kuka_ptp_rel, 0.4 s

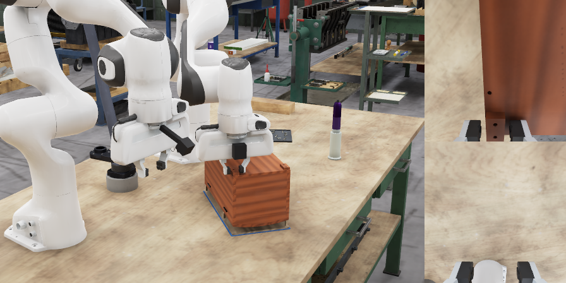R joints -26 -25 11 149 6 56 -9, 440 -460 300, 0 0 -100, -17 -99 0, 42. L joints 58 23 -9 110 5 47 0, 461 -119 184, 0 0 -100, 73 69 0, 27. Camera 1131 -1455 757, -46 83 -32, 88 48 -1

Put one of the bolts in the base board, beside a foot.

L: PTP_REL {A1 -0.62, A2 -2.82, A3 -0.21, A4 0.70, A5 -0.58, A6 2.09, A7 -0.98}
L: GRIP(8.0)
